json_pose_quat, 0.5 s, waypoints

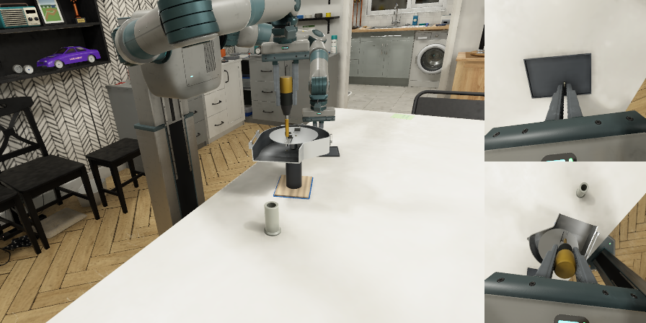R 497 -72 314, 0 1 -100, -89 -46 0, 36. L 449 314 15, 0 0 -100, -89 -45 0, 8. Base. Camera 925 -927 563, -52 74 -42, 83 55 -8
{"right": {"position": [0.497, -0.072, 0.314], "rotation": [0.004, -0.854, 0.520, 0.003], "gripper": 0.036}, "left": {"position": [0.449, 0.314, 0.015], "rotation": [0.000, -0.852, 0.523, 0.000], "gripper": 0.008}, "base": [0.000, 0.000, 0.000]}

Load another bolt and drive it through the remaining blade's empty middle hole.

{"right": {"position": [0.497, -0.072, 0.313], "rotation": [0.004, -0.854, 0.520, 0.004], "gripper": 0.026}, "left": {"position": [0.449, 0.313, 0.014], "gripper": 0.009}}
